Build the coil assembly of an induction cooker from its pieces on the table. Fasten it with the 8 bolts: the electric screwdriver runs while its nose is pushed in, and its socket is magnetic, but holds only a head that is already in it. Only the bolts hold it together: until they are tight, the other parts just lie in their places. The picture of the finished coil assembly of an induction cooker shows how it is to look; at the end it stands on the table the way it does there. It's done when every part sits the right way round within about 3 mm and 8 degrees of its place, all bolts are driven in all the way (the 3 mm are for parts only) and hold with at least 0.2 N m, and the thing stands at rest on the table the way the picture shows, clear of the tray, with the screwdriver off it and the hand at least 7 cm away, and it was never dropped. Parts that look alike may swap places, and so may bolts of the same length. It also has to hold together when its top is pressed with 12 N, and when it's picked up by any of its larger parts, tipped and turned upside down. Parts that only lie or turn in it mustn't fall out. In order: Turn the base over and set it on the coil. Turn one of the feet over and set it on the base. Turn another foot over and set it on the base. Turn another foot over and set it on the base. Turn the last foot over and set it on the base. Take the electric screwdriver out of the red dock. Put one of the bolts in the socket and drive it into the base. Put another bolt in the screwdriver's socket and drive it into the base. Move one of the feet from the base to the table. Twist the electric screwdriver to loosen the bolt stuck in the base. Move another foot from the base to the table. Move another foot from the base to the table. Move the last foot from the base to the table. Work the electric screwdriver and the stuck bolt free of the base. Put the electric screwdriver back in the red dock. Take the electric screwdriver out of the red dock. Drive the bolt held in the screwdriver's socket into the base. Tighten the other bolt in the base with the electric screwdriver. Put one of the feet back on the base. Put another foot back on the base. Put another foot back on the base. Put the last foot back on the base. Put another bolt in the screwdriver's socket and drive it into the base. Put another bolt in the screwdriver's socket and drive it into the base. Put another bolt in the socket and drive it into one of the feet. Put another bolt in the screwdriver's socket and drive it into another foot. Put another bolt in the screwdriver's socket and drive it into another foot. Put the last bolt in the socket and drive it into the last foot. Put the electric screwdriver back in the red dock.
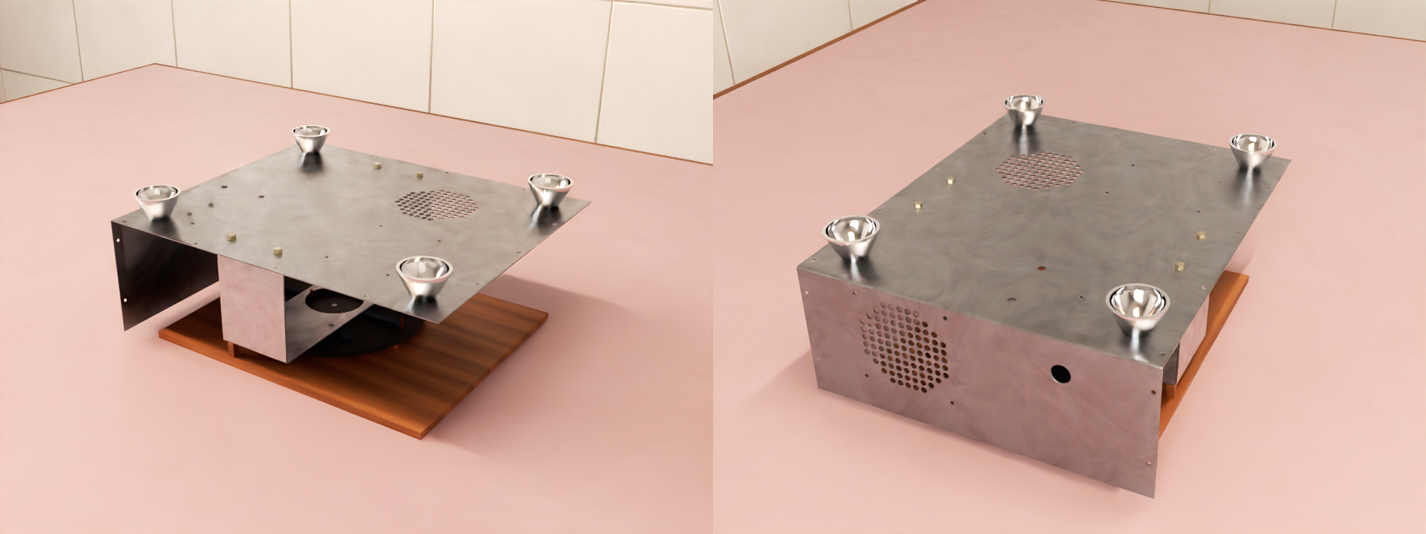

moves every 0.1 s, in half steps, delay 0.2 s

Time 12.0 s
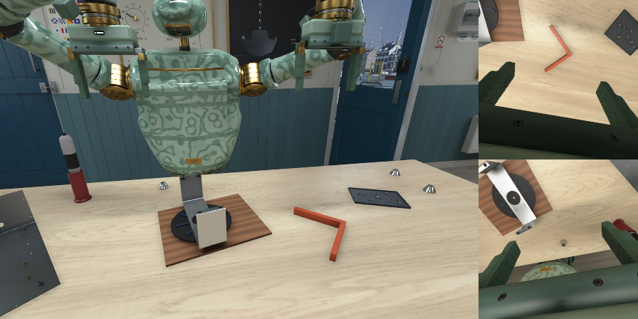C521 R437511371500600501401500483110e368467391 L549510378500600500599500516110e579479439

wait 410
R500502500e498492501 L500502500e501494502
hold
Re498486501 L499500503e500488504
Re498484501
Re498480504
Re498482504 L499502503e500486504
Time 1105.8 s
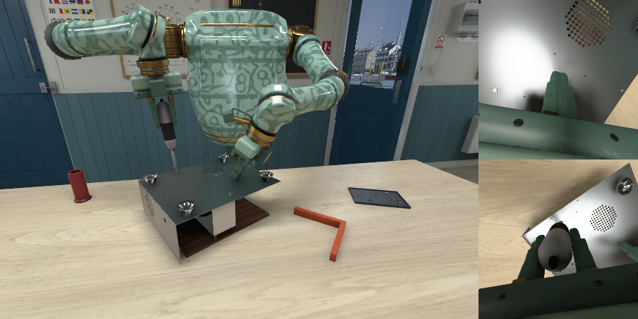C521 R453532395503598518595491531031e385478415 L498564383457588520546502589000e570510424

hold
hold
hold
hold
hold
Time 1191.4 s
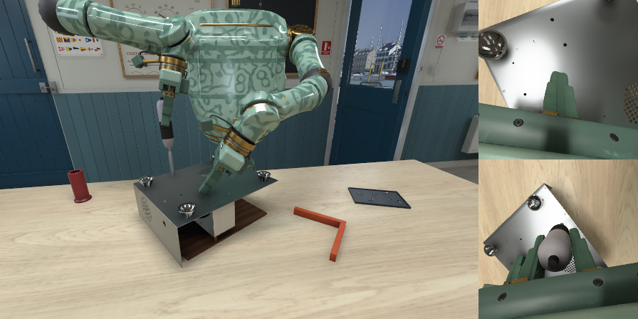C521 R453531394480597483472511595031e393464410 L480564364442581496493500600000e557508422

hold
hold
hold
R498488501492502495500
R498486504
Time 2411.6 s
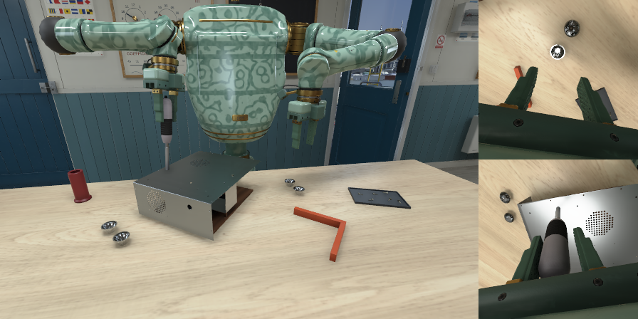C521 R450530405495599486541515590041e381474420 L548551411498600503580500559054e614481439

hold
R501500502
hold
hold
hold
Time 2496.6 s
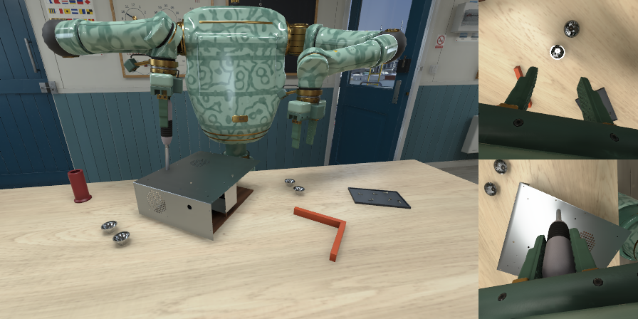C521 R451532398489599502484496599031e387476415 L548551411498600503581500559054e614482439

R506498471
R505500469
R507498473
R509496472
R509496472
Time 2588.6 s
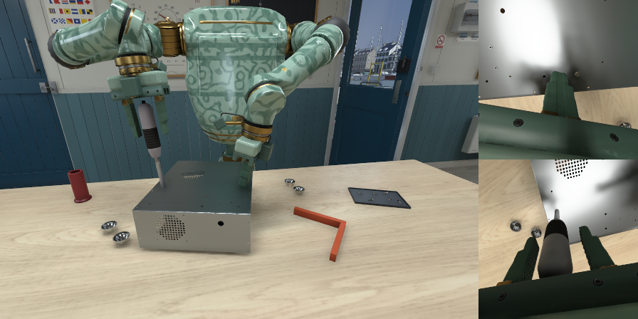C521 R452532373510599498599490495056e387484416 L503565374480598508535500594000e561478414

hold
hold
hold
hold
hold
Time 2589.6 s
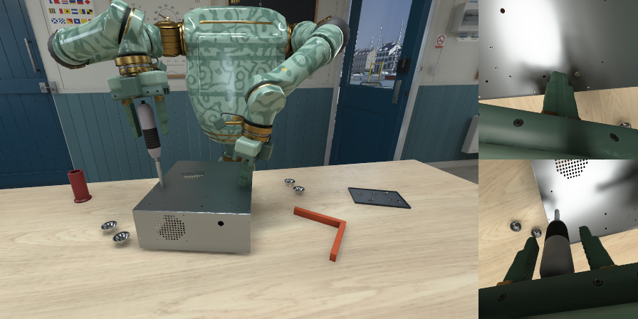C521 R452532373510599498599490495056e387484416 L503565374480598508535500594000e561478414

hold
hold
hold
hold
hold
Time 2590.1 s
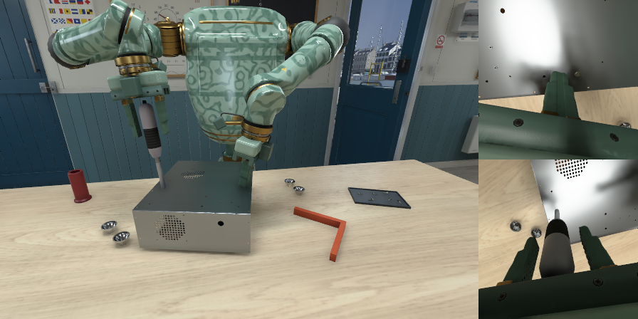C521 R451532373510599498599490495056e387484416 L503565374480598508535500594000e561478414

hold
hold
hold
hold
hold
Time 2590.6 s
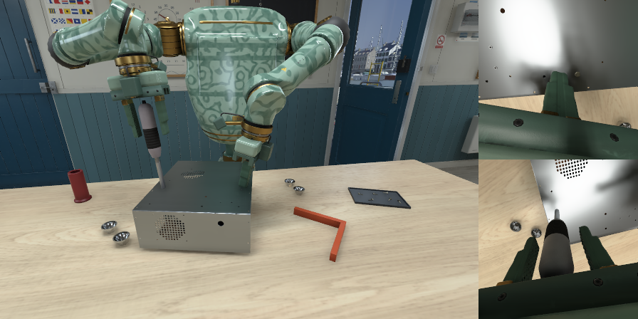C521 R452532373510599498599490495056e387484416 L503565374480598508535500594000e561478414

hold
hold
hold
hold
hold
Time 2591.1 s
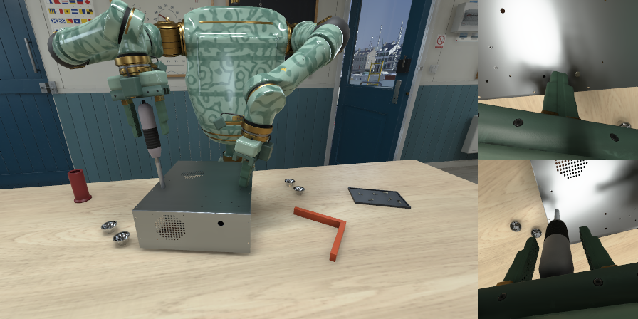C521 R452532373510599498599490495056e387484416 L503565374480598508535500594000e561478414

hold
hold
hold
hold
hold
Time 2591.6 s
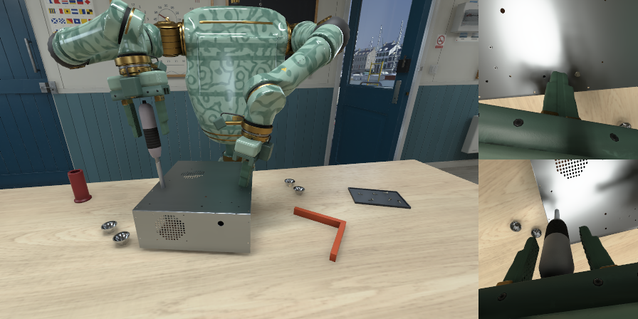C521 R451532373510599498599490495056e387484416 L503565374480598508535500594000e561478414

hold
R497504499498500501500
R497506499497500502500
hold
R499502498501500502460
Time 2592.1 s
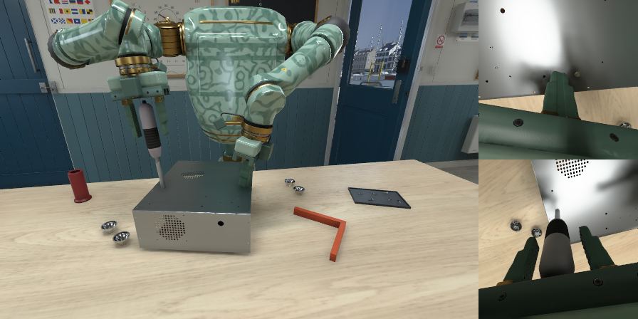C521 R451533373509600497599490495056e386484416 L503565374480598508535500594000e561478414

R499500498501502502460
R499500498500500500460
R499500498500500500490
R499500498500500500490
R499502498500500500490
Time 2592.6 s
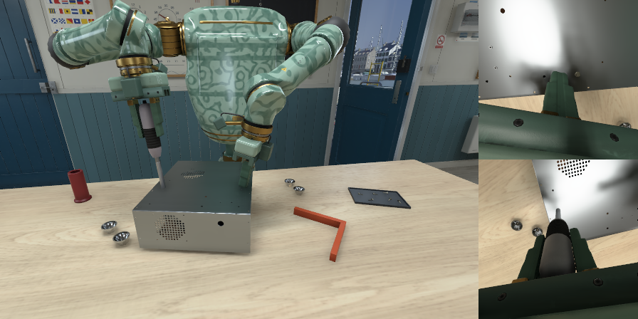C521 R451533373509600497599491495030e387484416 L503565374480598508535500594000e561478414

R499502498500500500490
R500502500500500500490
R500502500500500500490
hold
R501500497
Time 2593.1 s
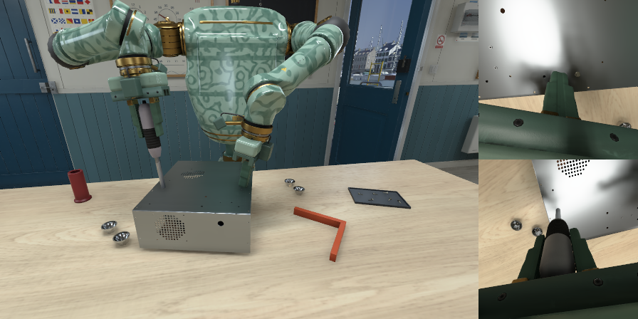C521 R451533373509599496599490495031e386484416 L503565374480598507535500594000e561478414

hold
hold
hold
hold
hold
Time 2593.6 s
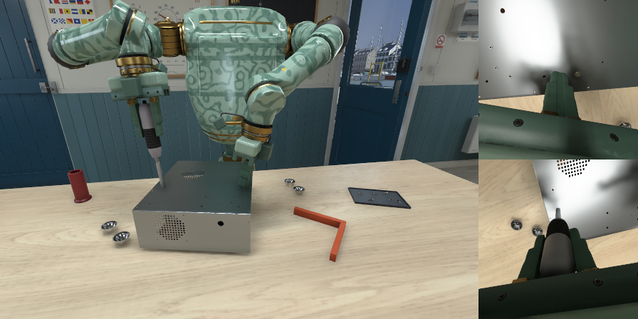C521 R451533373509600496599491495031e387484416 L503565374480598508535500594000e561478414

hold
hold
hold
hold
hold
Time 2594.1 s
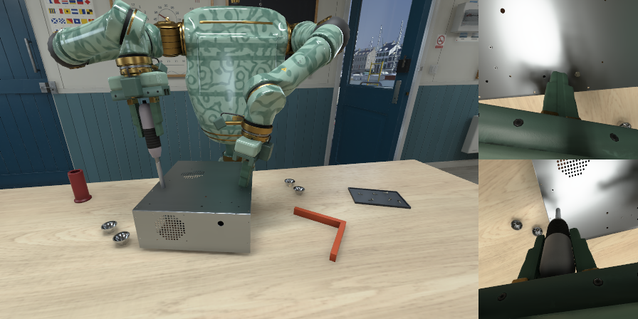C521 R451533373509600496599491495031e386484416 L503565374480598507535500594000e561478414

hold
hold
R500504500
R500502500
hold
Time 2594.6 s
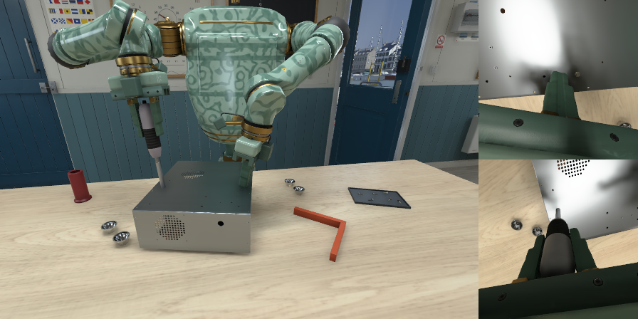C521 R451533373509600497599491495031e387483416 L503565374480598507535500594000e561478414

hold
hold
hold
hold
hold
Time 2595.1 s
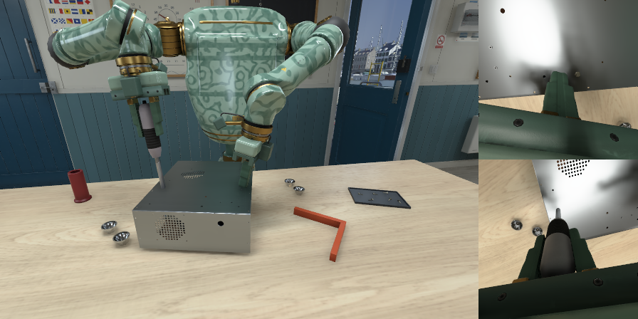C521 R451532373509600496599491495031e386483416 L503565374480598507535500594000e561478414

hold
R499504498
hold
hold
hold
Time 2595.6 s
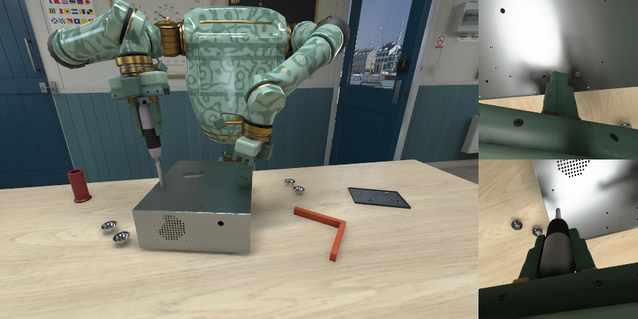C521 R451532373509599496599490495031e386484416 L503565374480598507535500594000e561478414

hold
hold
hold
R502506499
R500504500
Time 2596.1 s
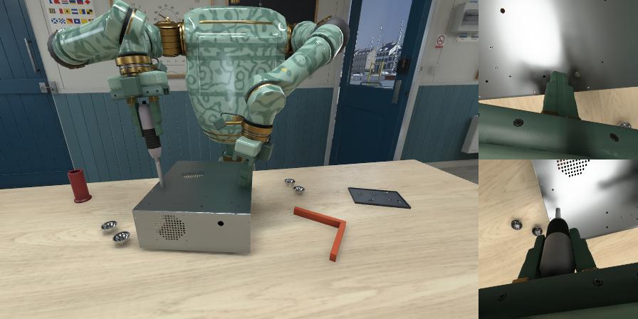C521 R451532373509600496599491495031e386483416 L503565374480598507535500594000e561478414

hold
hold
hold
hold
hold
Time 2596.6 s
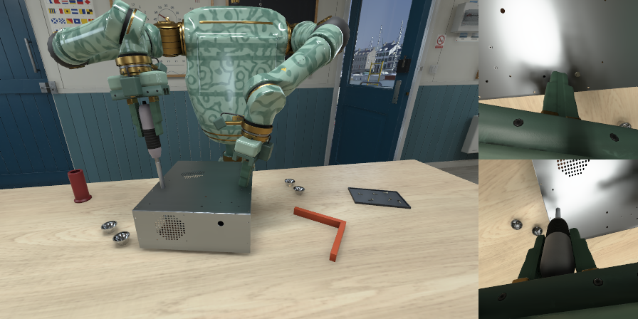C521 R451532373509600496599491495031e386483416 L503565374480598507535500594000e561478414

hold
R496502498502500496500
R493498497503498493500
R492494495503498493500
R492492495505500492500
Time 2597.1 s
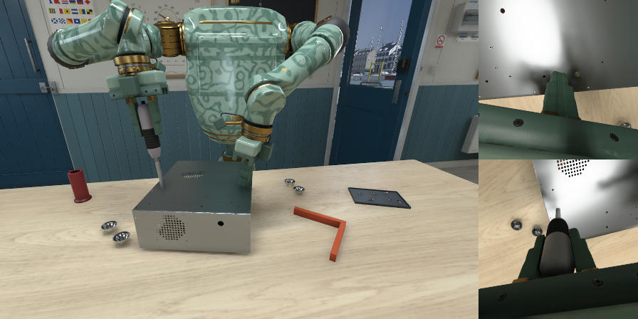C521 R450532373511599497599489495030e386483417 L503565374480598507535500594000e561478414

R491490493505500492500
R491490493504500491500
R495492496
R500494496
hold
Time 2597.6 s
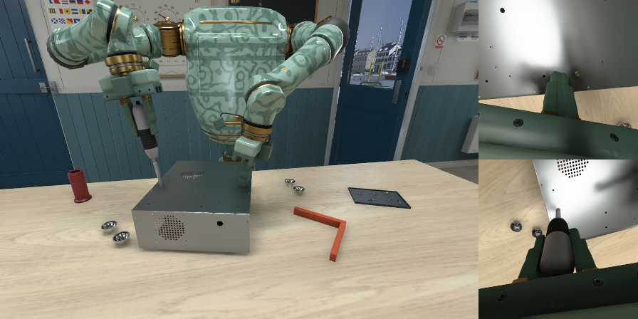C521 R449532372513599500599487495030e385483417 L503565374480598508535500594000e561478414

hold
hold
hold
hold
R501498497
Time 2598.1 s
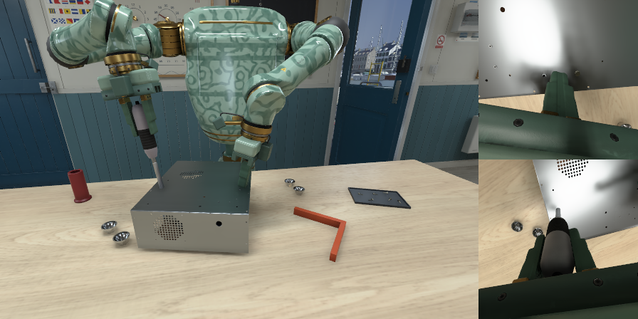C521 R448531372514599500599486494031e385483417 L503565374479598507535500594000e561478414

hold
hold
hold
R502502499500500493500
R499500498501500490500
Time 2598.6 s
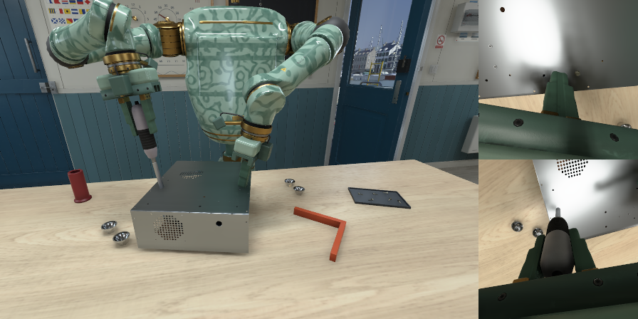C521 R448531372514599500599486494031e385483417 L503565374479598507535500594000e561478414

R497498499500498488500
R495496499
R495494499500500488500
R496494498500500488500
R496496498500500488500
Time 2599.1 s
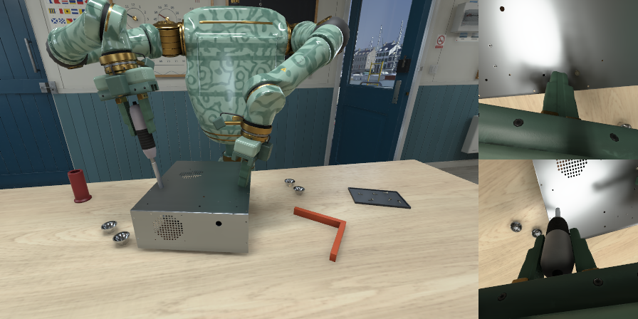C521 R447531372517599500598483495031e383483419 L503565374479598508535500594000e561478414

R495498499499500487500
R495498499499500487490
R496496498500500488490
R499496498500500488490
R502496499500500488490
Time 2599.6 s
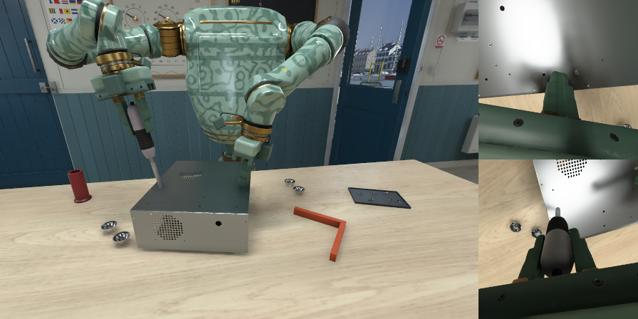C521 R446531372519598500598481495031e382483420 L503565374479597508535500594000e561478414

R503498498
R503498498501500490500
hold
hold
hold
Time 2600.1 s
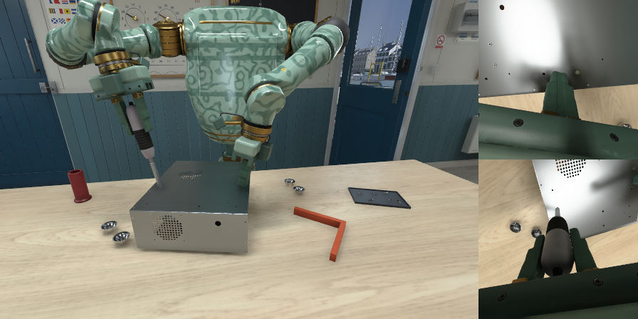C521 R446530372519598500598481494031e381483421 L503565374479598507535500594000e561478414

hold
hold
hold
hold
hold
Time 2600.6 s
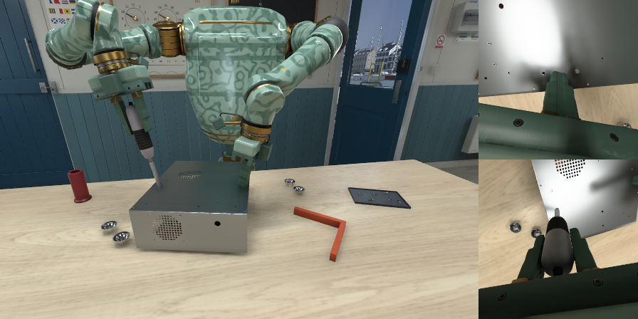C521 R446530372520598500598480494032e381483421 L503565374480598507535500594000e561478414

hold
hold
R505500497
R503500498498500489500
R499498498499500487500
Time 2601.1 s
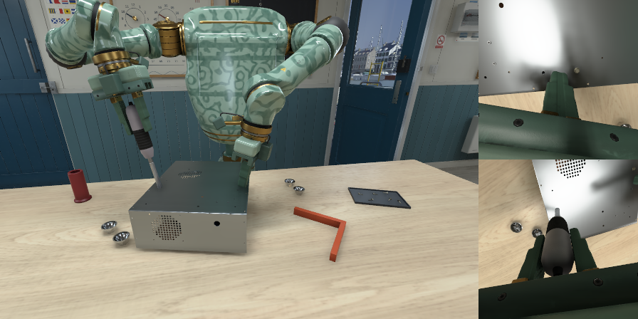C521 R445530372521598500598479494032e381483421 L503565374480598507535500594000e561478414

R497496499
R496494498499500487500
R496492498498498485500
R496496498498500485500
R496496498500500484500
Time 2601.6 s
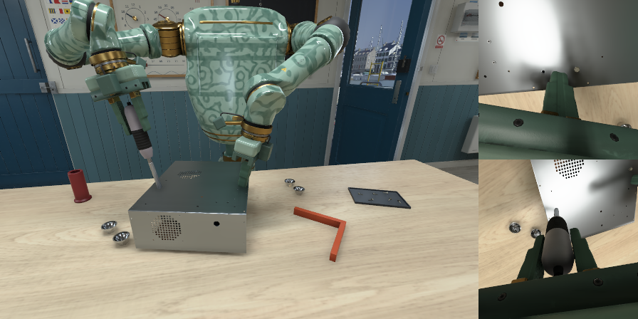C521 R444530372524597500597476495032e380483423 L503565374479597507535500594000e561478414

R495498499500500484500
R496496498
hold
hold
hold
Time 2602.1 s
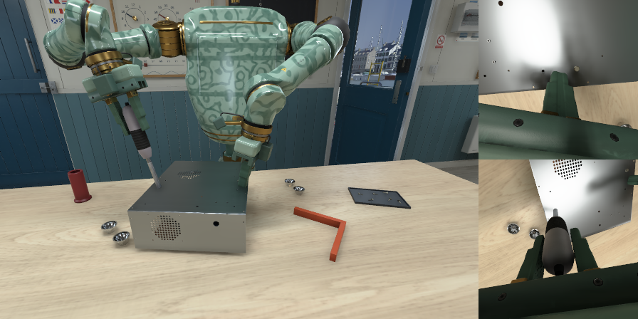C521 R444530373527596500596473495033e378484424 L503565374479598507535500594000e561478414

hold
hold
hold
R501498497
hold
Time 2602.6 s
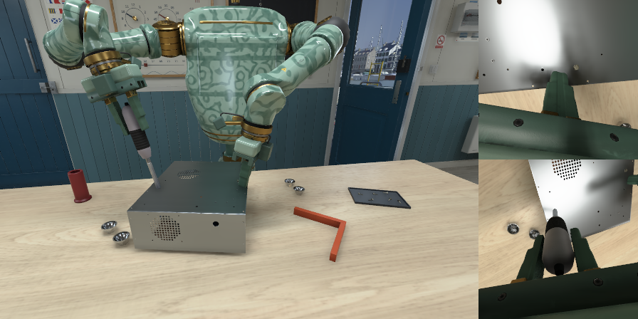C521 R444530373528596500596472494034e378484425 L503565374480598507535500594000e561478414

R501498497499500494490
R499498498499500494490
R502498499499500494490
R508494498501498497500
R511492496501498502490
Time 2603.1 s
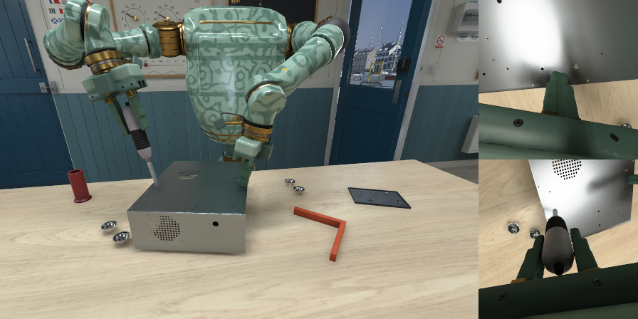C521 R444530373526597499596474494032e379483424 L503565374479598507535500594000e561478414

R514492496500500500490
R518492499500500500490
R518490499499500503490
R516490500499500503490
R516490500499500503500
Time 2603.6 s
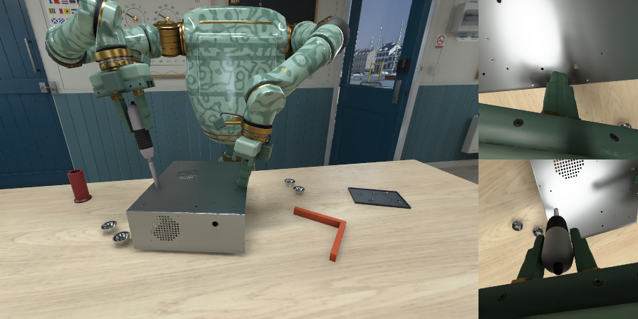C521 R446529372515599501599485494031e383482419 L503565374480598508535500594000e561478414

R516490500499500503500
R518492499500500504500
R515492498501498502500
hold
hold
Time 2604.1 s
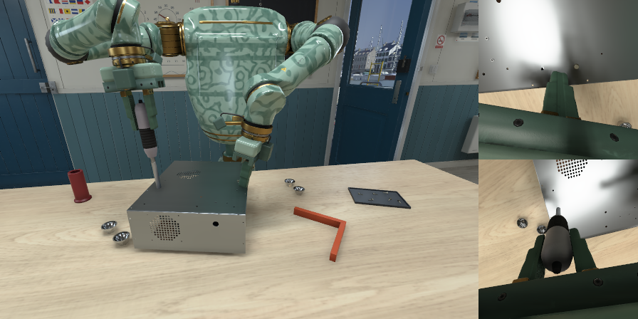C521 R449528372506600501600494495031e388480414 L503565374480598507535500594000e561478414

hold
R504496500
R506494499499500494490
hold
R506496499
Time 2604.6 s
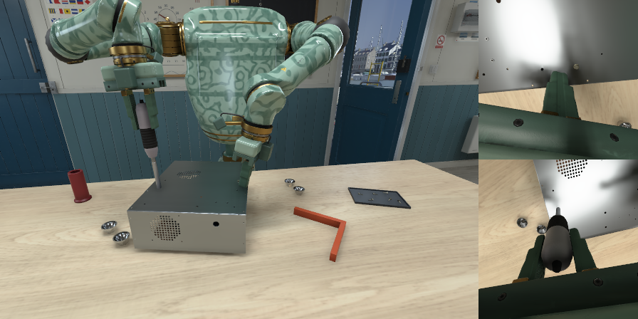C521 R450528372506600501600494495031e388480414 L503565374480598507535500594000e561478414

hold
R504496500500500493500
hold
R506498499500500493515
R507498500500500496507
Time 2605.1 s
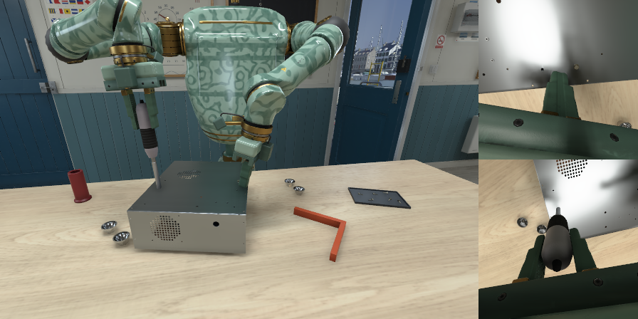C521 R449528372506600501600494495031e388480414 L503565374480598507535500594000e561478414

hold
hold
R499502498
hold
hold
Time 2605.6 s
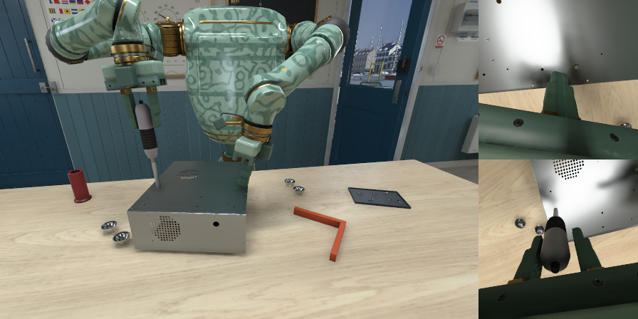C521 R450527372508600501600492495038e388480414 L503565374480598507535500594000e561478414

hold
hold
hold
hold
hold
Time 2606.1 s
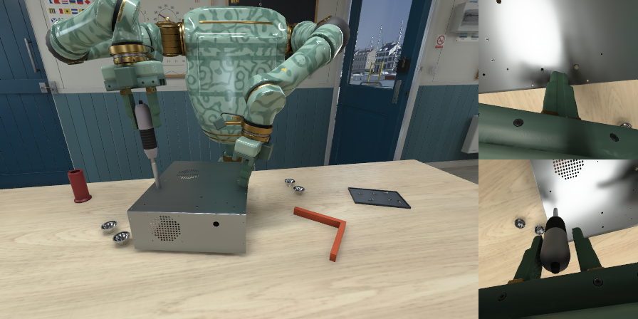C521 R450528372508600501600492495038e388481414 L503565374480598507535500594000e561478414

hold
hold
hold
hold
hold
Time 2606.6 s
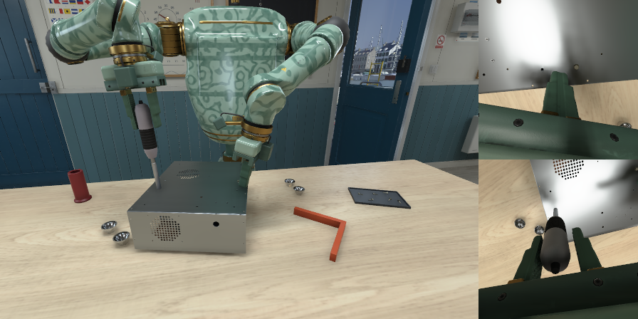C521 R450528372508600501600492495038e388481414 L503565374480598507535500594000e561478414

hold
hold
hold
hold
hold
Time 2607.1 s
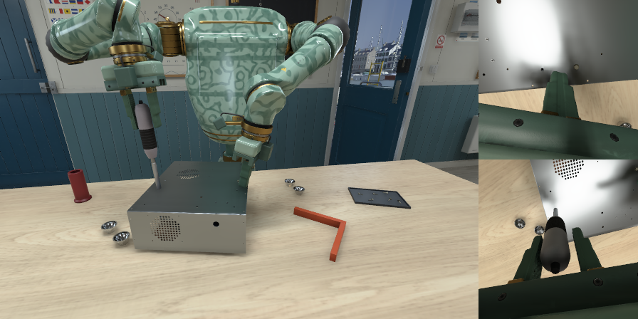C521 R450528372508600501600492495038e388481414 L503565374480598507535500594000e561478414

hold
hold
hold
hold
hold
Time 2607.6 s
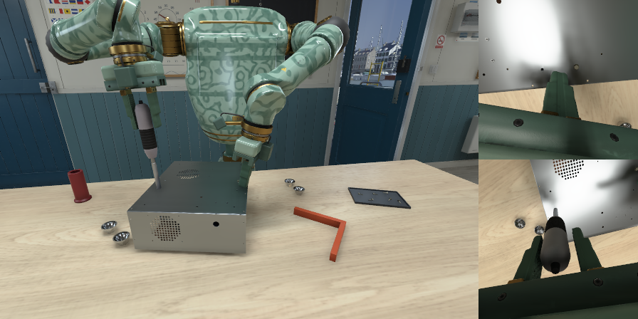C521 R450528372508600501600492495038e388481414 L503565374480598507535500594000e561478414

hold
hold
hold
hold
hold
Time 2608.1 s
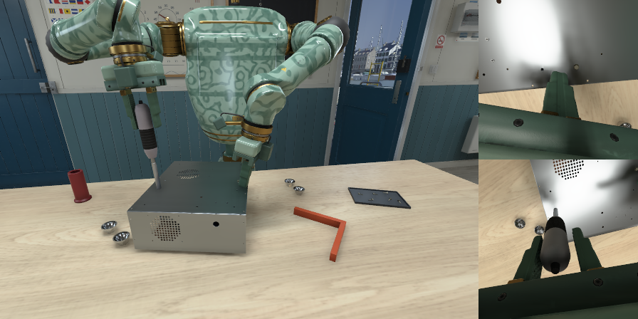C521 R450528372508600501600492495038e388481414 L503565374480598507535500594000e561478414

hold
hold
hold
hold
hold
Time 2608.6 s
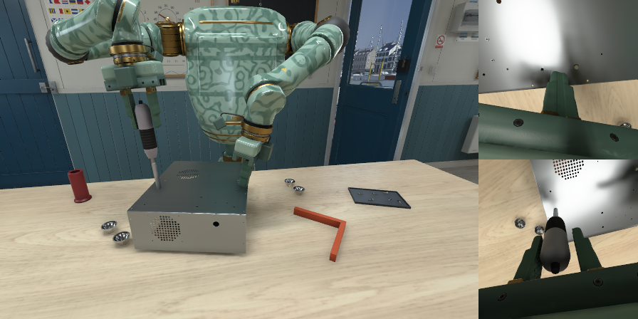C521 R450528372508600501600492495038e388481414 L503565374480598507535500594000e561478414

hold
L499512503
L499510503
L499506503
L501500502
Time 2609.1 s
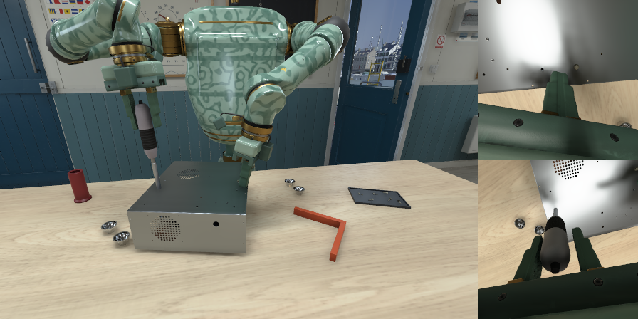C521 R450528372508600501600492495038e388481414 L503565374480598507535500594000e561478414

L499492503
L498486501
L500480500
L501478502e502478499
L503480501
